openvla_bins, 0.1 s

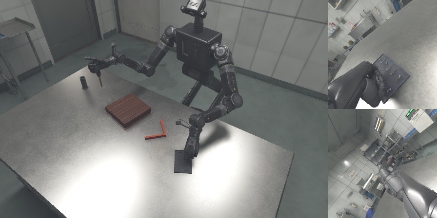R -436 -243 1349, -16 66 -73, -99 -11 12, 0, tips 65 95 79, 22 48 76, 5 45 74, -11 43 73, -29 47 75. L 134 276 1262, -2 77 64, 29 -61 74, 0, tips 18 -40 106, 19 -53 108, 7 -44 68, -10 -40 61, -21 -39 55. Base. Camera 1059, 1 -73 -68

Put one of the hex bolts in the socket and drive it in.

128 128 128 128 128 128 0 128 128 128 128 128 128 128 128 128 128 128 128 128 128 128 128 126 126 128 128 128 1 128 128 128 128 128 128 128 128 128 128 128 128 128 128 128 128 128 128
